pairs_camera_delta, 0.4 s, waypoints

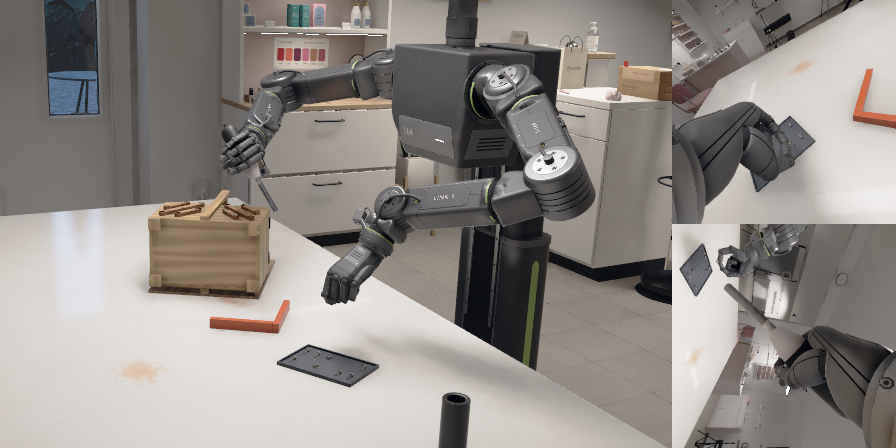R -207 -106 1698, -60 54 -58, 63 -13 -77, 0, tips 14 41 101, 18 46 104, 4 29 99, -11 39 103, -23 39 91. L 1 143 1540, -20 90 40, 68 -16 71, 0, tips 14 -34 90, 16 -44 92, 6 -38 53, -9 -36 47, -18 -35 43. Base. Camera 622, 4 -97 -26

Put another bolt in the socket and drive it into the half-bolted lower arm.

R: position x=+46 y=+51 z=-76 rotation rx=-4.1 ry=+13.2 rz=-15.0 thumb thumb_x=+5 thumb_y=+16 thumb_z=-8 index index_x=-2 index_y=-18 index_z=-9 middle middle_x=+1 middle_y=-2 middle_z=-2 little little_x=+0 little_y=-2 little_z=+0 | L: position x=-7 y=-7 z=-6 rotation rx=+0.0 ry=-0.1 rz=+0.1 grip=+1 thumb thumb_x=+3 thumb_y=-16 thumb_z=-11 index index_x=+4 index_y=+16 index_z=-13 middle middle_x=+0 middle_y=+0 middle_z=+0 ring ring_x=+0 ring_y=+0 ring_z=+0 little little_x=+0 little_y=+0 little_z=+0 | base forward=+0 left=+0 turn_left=+0.0
